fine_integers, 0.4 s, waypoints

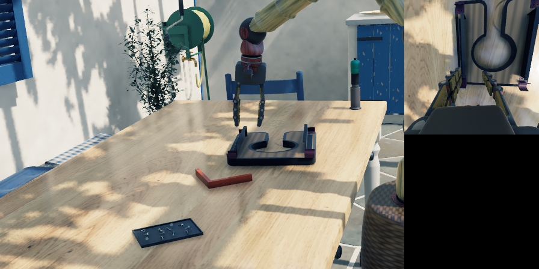R 570 -228 133, 12 -5 -99, -97 -21 -11, 56. Base. Camera 20 1516 591, 36 -89 -26, -93 -36 -8
57020,-22843,13306,-24052,19506,-1975,5571,0,0,0

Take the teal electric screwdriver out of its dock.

51138,-37064,16717,-24208,19491,-4288,5574,1,2,0
